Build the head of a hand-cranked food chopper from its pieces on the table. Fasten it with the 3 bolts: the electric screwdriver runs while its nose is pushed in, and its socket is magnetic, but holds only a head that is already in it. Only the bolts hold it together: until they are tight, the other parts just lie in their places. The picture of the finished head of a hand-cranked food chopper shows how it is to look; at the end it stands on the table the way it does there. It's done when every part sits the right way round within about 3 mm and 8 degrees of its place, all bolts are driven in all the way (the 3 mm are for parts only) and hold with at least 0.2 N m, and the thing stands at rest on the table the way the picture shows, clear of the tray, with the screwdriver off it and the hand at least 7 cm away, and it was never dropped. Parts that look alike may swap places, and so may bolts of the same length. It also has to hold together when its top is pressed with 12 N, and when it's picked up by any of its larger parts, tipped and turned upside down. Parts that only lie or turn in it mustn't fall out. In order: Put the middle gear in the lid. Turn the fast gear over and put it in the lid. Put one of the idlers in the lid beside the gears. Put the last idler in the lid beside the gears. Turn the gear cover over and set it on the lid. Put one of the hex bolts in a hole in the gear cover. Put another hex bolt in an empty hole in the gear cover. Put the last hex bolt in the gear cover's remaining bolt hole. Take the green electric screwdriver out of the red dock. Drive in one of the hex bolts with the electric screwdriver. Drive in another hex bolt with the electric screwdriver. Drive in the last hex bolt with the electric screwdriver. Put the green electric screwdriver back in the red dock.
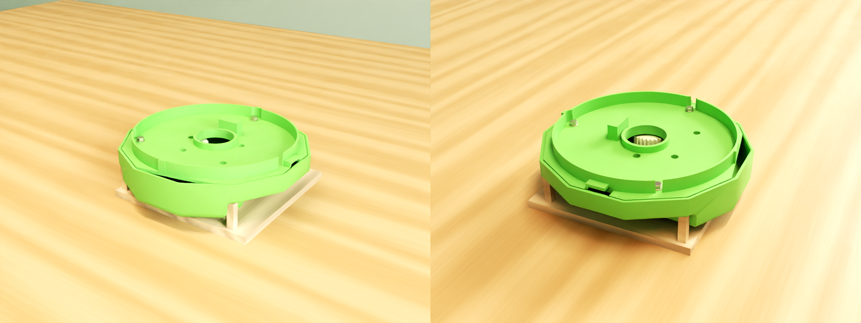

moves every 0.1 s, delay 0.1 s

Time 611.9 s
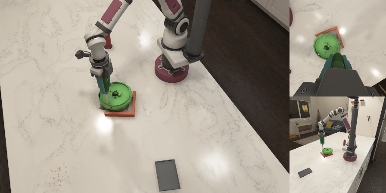C553 R461699409501600501454501411030

hold
hold
R500504500
hold
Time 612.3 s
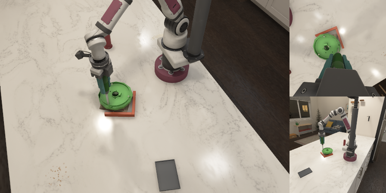C553 R461699409501600500454501411030

hold
R500503500
R500504500
hold
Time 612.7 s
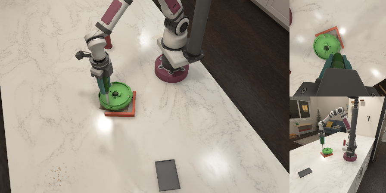C553 R461700409501600500454501411030

hold
hold
R500504500
hold
